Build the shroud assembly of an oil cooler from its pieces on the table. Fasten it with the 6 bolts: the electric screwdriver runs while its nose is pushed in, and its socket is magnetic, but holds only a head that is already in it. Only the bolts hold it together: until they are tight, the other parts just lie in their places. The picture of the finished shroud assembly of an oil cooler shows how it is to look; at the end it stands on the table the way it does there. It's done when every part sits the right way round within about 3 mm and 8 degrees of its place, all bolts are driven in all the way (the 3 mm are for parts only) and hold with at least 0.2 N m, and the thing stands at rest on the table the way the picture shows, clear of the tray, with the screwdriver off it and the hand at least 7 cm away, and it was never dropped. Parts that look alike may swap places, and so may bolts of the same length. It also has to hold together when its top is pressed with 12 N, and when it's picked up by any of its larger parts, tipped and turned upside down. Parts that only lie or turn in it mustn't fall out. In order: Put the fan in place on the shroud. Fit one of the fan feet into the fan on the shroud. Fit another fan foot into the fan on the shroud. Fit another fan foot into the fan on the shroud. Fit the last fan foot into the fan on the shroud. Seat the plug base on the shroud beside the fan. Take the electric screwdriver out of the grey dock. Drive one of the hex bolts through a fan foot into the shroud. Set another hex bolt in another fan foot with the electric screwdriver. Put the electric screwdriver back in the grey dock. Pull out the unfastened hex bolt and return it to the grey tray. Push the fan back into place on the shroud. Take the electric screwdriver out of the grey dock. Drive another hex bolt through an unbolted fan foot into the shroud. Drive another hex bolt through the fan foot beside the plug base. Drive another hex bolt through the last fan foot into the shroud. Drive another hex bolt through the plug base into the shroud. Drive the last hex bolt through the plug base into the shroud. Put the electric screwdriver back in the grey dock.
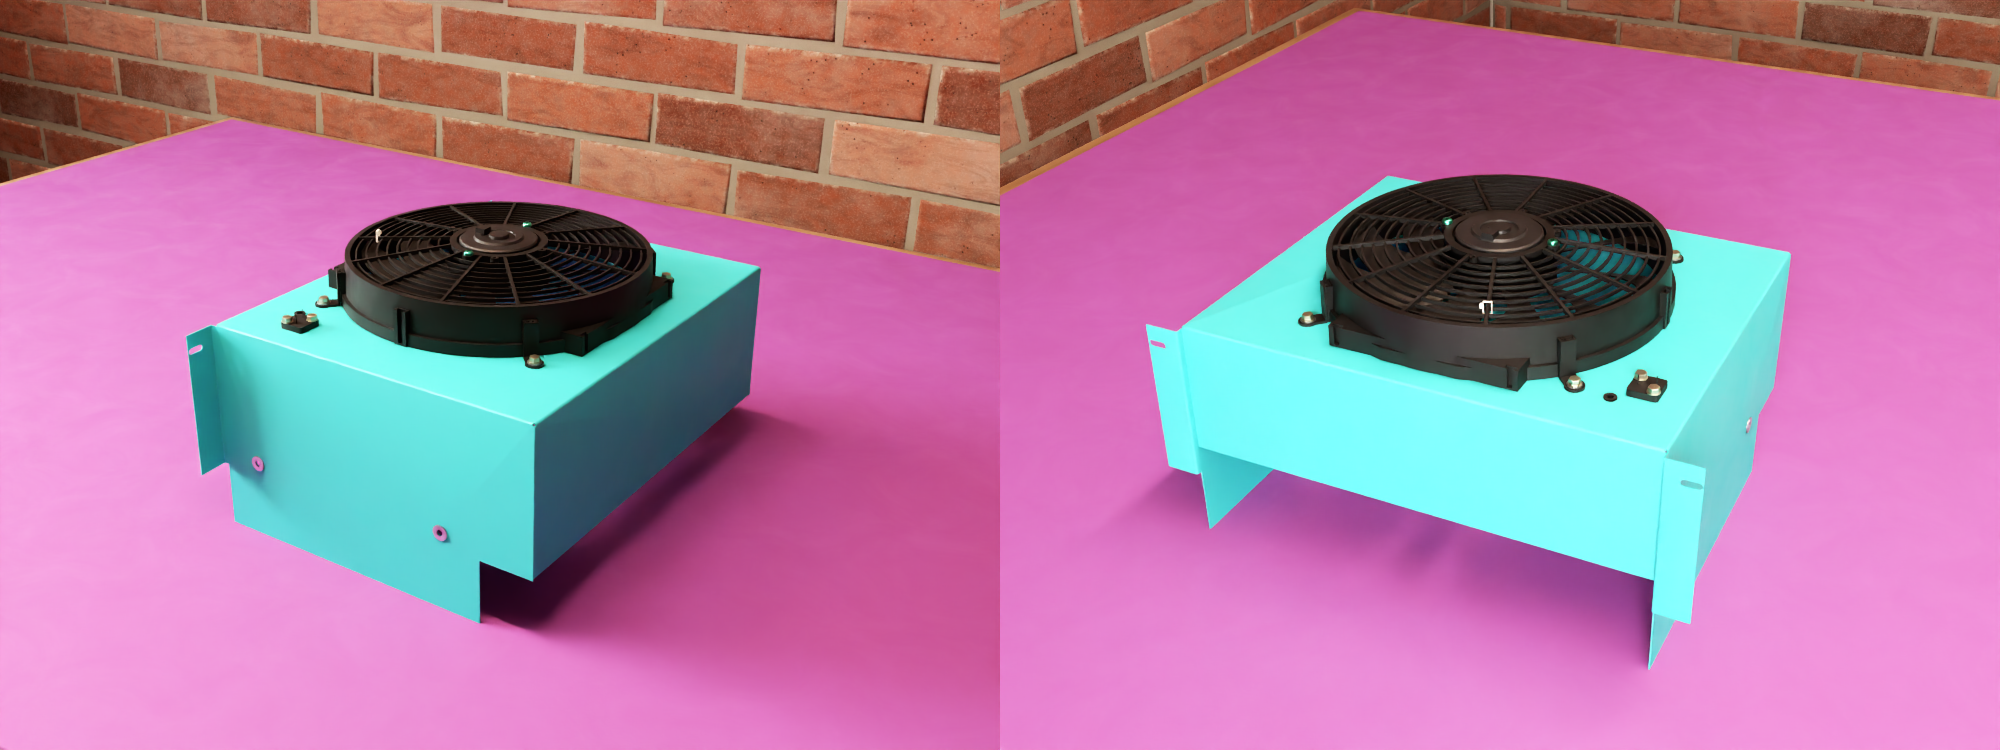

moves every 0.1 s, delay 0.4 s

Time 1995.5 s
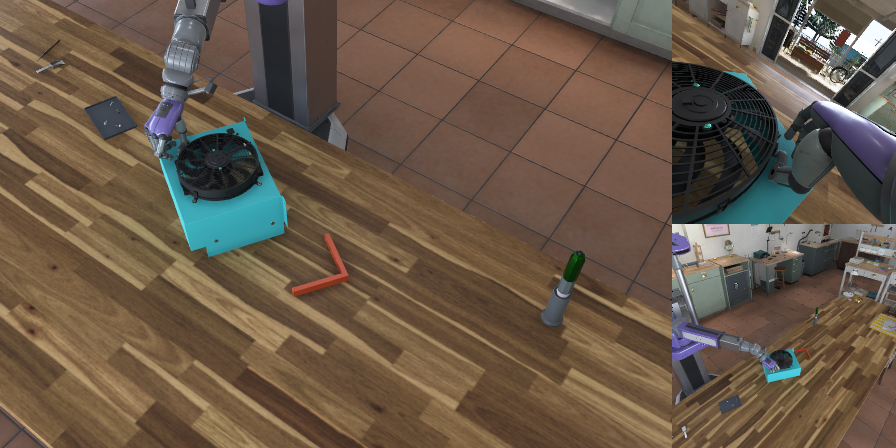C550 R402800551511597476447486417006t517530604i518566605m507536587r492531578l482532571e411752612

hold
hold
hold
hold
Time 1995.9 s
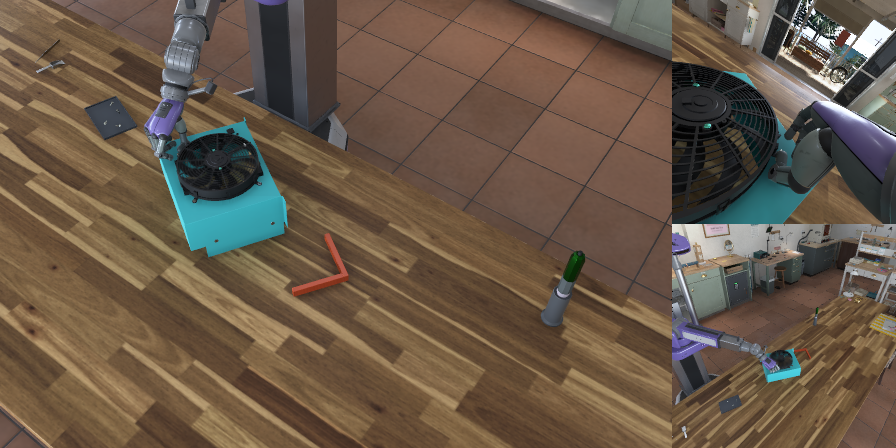C550 R402800551511597476447486417006t518530604i518566605m507536587r492531578l482532571e411752612

hold
hold
hold
hold
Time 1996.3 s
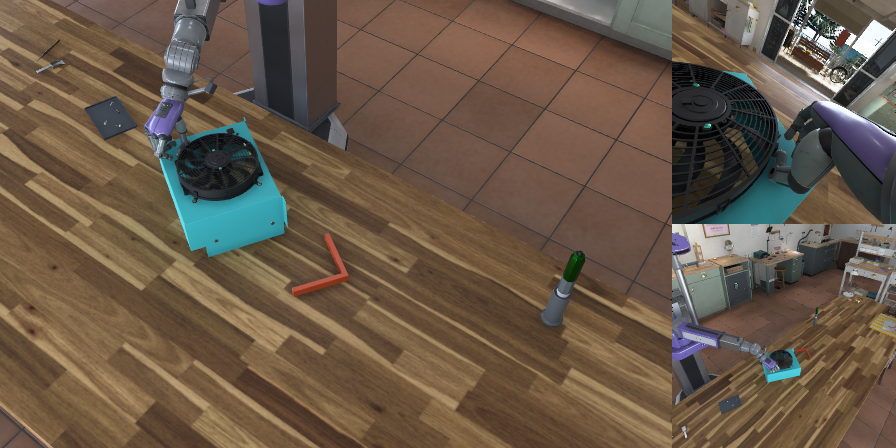C550 R402800551511597476447486417006t518530604i518566605m507536587r492531578l482532571e411752612

hold
hold
hold
hold
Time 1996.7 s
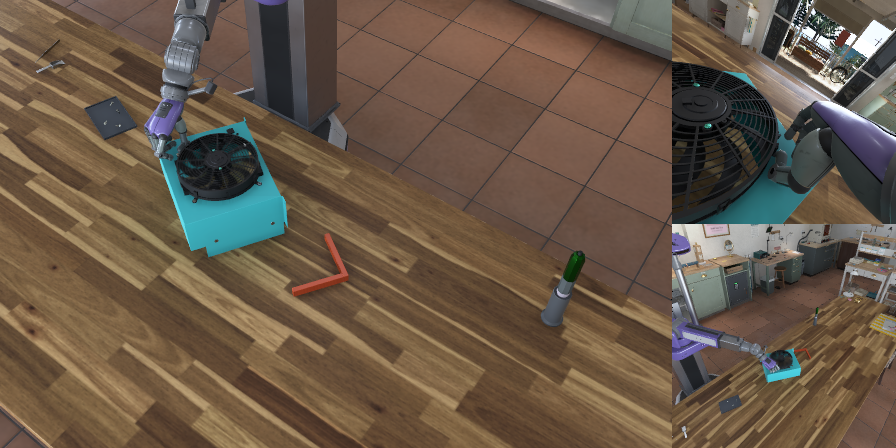C550 R402800551511597476447486417006t518530604i518566605m507536587r492531578l482532571e411752612

hold
hold
hold
hold
hold
